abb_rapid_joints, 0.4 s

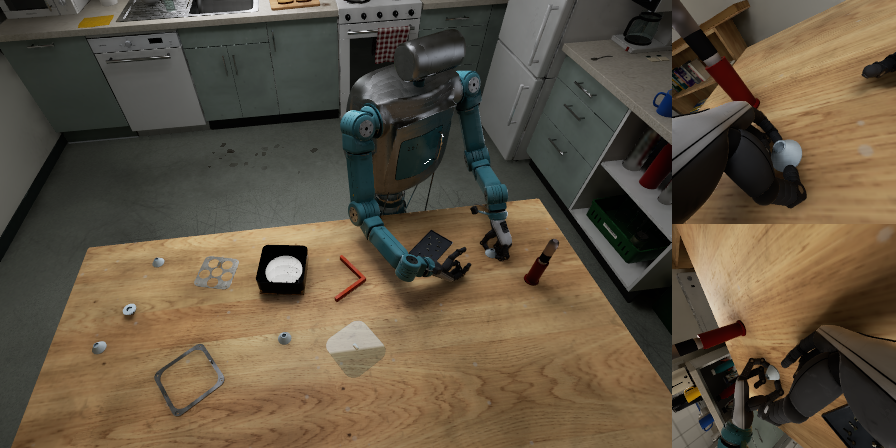R joints 30 11 1 75 77 -82 76, 543 -112 835, 0 97 22, 38 21 -90, 38, tips 15 10 125, 15 83 126, 6 44 74. L joints 32 7 -35 93 8 -69 43, 547 33 757, 0 -28 -96, -100 1 0, 22, tips 17 -22 107, 17 -72 107, 6 -45 63. Torso joints 253. Base. Camera 989 -879 1902, -57 34 -75, 53 84 -3
T_ROB_R: MoveAbsJ [30.0,11.0,1.0,74.9,77.5,-82.4,75.7], vmax, fine, tool0;
T_ROB_R: g_MoveTo 38.0;
T_ROB_R: Set_thumb [14.9,10.3,124.6];
T_ROB_R: Set_index [15.2,82.8,125.7];
T_ROB_R: Set_middle [6.5,43.8,73.9];
T_ROB_L: MoveAbsJ [32.5,6.8,-35.0,93.2,7.6,-69.4,42.5], vmax, fine, tool0;
T_ROB_L: g_MoveTo 21.7;
T_ROB_L: Set_thumb [16.6,-21.6,106.6];
T_ROB_L: Set_index [16.7,-71.8,107.1];
T_ROB_L: Set_middle [6.2,-44.8,63.0];
Set_torso [252.7];
Set_base [0.0,0.0,0.0];

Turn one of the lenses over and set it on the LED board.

T_ROB_R: MoveAbsJ [30.0,11.0,1.0,74.9,77.5,-82.4,75.6], vmax, fine, tool0;
T_ROB_R: g_MoveTo 37.9;
T_ROB_R: Set_thumb [15.0,10.0,124.6];
T_ROB_R: Set_index [15.3,83.0,125.8];
T_ROB_R: Set_middle [6.5,43.8,74.1];
T_ROB_L: MoveAbsJ [34.3,10.3,-37.7,95.2,11.5,-68.9,46.5], vmax, fine, tool0;
T_ROB_L: g_MoveTo 6.7;
T_ROB_L: Set_thumb [16.7,-31.0,104.2];
T_ROB_L: Set_index [17.8,-63.1,104.4];
T_ROB_L: Set_middle [6.2,-44.9,63.0];
